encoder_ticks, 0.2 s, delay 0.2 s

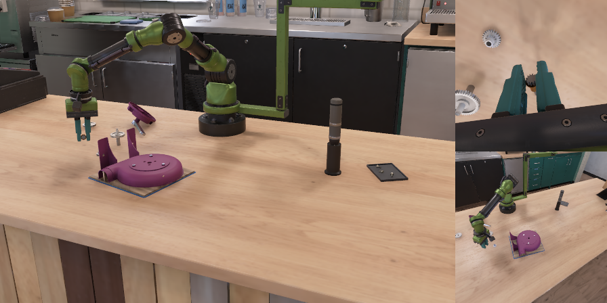R joints 2 53 -55 88 24 71 52, 383 -308 59, -1 -8 -100, 68 -73 5, 17. Camera 1647 825 614, -84 -41 -36, -43 90 -2
2071,2647,1422,3045,2317,2857,2635,17

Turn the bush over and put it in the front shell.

1977,2502,1414,3188,2449,2772,2680,14
